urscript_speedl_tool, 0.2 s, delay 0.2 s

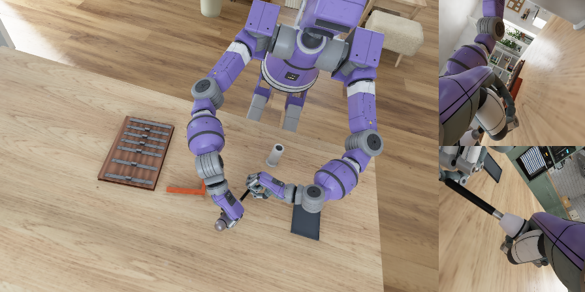R 133 870 322, -13 93 -34, 85 -7 -52, 0, tips 35 64 102, 20 38 68, 5 37 67, -9 34 62. L 213 875 450, -66 74 -7, 58 46 -67, 0, tips 17 -39 106, 20 -52 108, 6 -45 62, -10 -44 56. Base. Camera 902, 11 81 58, 99 -13 0

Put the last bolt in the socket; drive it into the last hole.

speedl(in_tool([0.000, 0.000, 0.000, 0.00, 0.00, 0.00]), a=5) # right
rq_move(255) # right
set_thumb([0.000, 0.000, 0.000]) # right
set_index([0.000, 0.000, 0.000]) # right
set_middle([0.000, 0.000, 0.000]) # right
set_ring([0.000, 0.000, 0.000]) # right
speedl(in_tool([-0.002, 0.002, -0.004, -0.06, 0.43, -0.02]), a=5) # left
rq_move(255) # left
set_thumb([0.000, 0.000, 0.000]) # left
set_index([0.000, 0.000, 0.000]) # left
set_middle([0.000, 0.000, 0.000]) # left
set_ring([0.000, 0.000, 0.000]) # left
set_base([0.000, 0.000, 0.00])
